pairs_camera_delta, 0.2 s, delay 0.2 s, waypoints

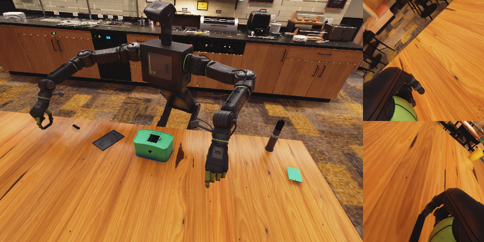R -773 19 1086, -5 81 58, -25 55 -80, 30, tips 15 17 125, 15 78 126, 6 45 63, -10 43 56, -22 42 51. L 103 210 709, -4 81 59, 24 -57 79, 37, tips 15 -11 124, 15 -82 125, 6 -43 74, -10 -40 66, -21 -39 59. Base. Camera 748, 5 -80 -59

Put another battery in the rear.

R: position x=+1 y=-5 z=-4 rotation rx=+0.0 ry=+0.0 rz=-0.1 grip=-15 thumb thumb_x=+1 thumb_y=+11 thumb_z=-1 index index_x=+0 index_y=-10 index_z=-1 middle middle_x=+0 middle_y=+0 middle_z=+1 ring ring_x=+0 ring_y=+0 ring_z=+0 little little_x=+1 little_y=-1 little_z=+0 | L: position x=+0 y=+0 z=+0 rotation rx=-0.4 ry=-0.3 rz=+0.3 grip=+1 thumb thumb_x=+0 thumb_y=+1 thumb_z=+0 index index_x=+0 index_y=+1 index_z=+0 middle middle_x=+0 middle_y=+0 middle_z=+0 ring ring_x=+0 ring_y=+0 ring_z=-1 little little_x=+0 little_y=+0 little_z=+0 | base forward=+0 left=+0 turn_left=+0.0
